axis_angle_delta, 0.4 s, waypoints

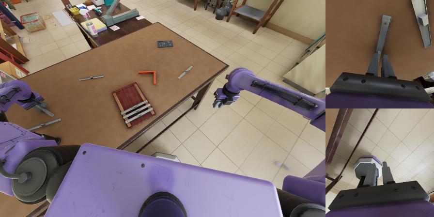R 479 -231 112, 0 0 -100, 16 -99 0, 19. L 302 850 29, -5 37 -93, -94 29 17, 14. Base. Camera 114 12 647, 47 9 -88, 19 -98 0

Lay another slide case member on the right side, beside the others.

right position: 0.0 0.0 0.0
left position: 0.1 0.3 -0.7; rotation: 0.46 -0.81 -0.36 0.2
base: 0.0 0.0 0.0
